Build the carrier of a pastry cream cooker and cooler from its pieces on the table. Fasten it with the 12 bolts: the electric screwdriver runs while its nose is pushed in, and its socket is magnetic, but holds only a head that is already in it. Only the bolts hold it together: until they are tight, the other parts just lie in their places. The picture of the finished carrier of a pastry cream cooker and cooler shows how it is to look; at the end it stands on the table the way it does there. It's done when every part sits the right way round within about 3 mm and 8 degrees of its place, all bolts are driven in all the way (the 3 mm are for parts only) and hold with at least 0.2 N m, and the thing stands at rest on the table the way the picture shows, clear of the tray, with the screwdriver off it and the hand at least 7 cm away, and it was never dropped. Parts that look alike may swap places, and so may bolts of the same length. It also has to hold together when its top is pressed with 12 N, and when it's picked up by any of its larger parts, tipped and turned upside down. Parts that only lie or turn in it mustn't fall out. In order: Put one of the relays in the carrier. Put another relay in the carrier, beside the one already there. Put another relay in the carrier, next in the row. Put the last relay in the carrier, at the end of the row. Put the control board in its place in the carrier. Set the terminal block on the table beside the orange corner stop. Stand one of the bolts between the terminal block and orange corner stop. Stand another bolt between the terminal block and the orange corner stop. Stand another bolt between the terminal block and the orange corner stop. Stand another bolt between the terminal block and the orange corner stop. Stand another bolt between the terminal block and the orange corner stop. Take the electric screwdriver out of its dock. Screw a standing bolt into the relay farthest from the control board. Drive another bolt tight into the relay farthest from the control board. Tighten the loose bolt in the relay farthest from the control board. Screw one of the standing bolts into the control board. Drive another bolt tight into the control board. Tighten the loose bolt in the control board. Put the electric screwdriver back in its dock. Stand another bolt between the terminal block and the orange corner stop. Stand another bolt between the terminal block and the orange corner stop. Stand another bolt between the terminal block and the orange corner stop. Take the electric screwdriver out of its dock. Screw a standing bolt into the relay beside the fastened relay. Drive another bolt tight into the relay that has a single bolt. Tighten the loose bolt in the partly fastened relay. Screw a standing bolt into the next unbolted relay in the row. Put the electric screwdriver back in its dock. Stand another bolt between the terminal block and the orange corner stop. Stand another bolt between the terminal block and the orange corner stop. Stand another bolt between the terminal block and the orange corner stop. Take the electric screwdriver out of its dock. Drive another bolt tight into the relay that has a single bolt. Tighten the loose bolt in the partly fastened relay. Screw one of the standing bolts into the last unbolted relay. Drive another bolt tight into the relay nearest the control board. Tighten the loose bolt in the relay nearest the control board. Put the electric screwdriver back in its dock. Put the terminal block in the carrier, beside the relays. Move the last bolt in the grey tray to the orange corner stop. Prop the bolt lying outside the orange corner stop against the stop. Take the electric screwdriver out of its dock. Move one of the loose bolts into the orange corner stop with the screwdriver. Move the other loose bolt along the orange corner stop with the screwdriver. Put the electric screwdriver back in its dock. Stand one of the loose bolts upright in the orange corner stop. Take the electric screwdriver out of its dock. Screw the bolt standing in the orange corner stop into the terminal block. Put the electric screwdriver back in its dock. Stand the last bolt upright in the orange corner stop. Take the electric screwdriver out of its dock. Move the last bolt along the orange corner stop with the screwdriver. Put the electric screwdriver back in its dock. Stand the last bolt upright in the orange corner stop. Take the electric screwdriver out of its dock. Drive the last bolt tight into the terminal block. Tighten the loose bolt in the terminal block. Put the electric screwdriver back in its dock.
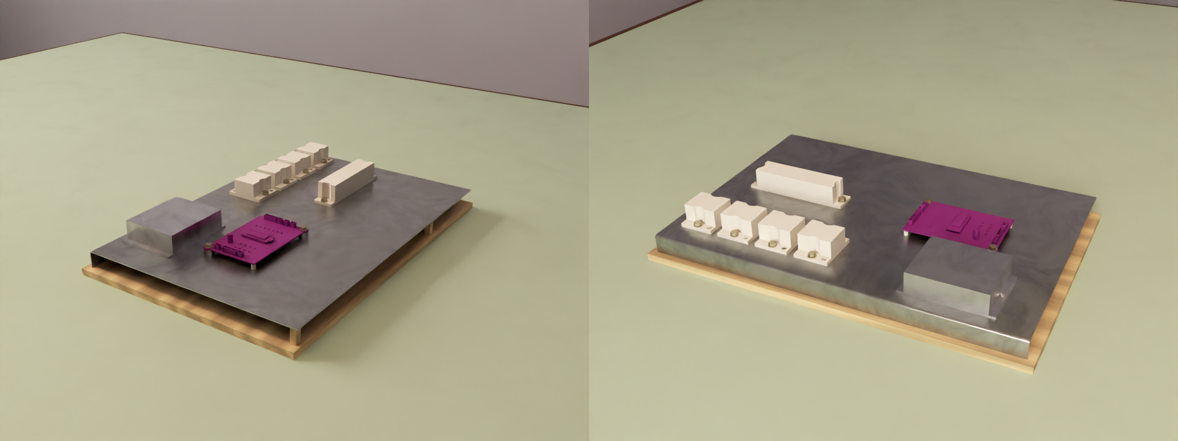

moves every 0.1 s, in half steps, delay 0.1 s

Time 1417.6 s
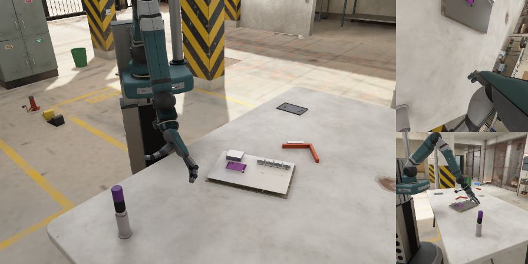C527 R476649476459562433588545487096t515464606i521630607m504631608e459526556

R591506557503494487500
R589504560503494487500
R587502558503494487500
R586502561505494486500
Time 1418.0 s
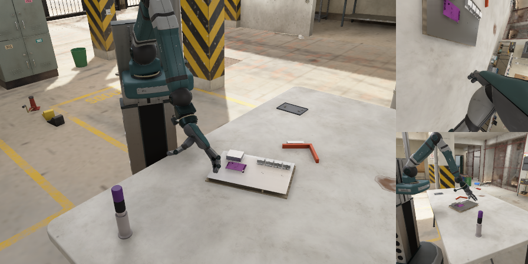C527 R495650488468567433593536492096t515464606i521630607m504631608e467525561

R586502561505494488500
R583506566507492488500
R582508570507492488500
R578508571507492488500
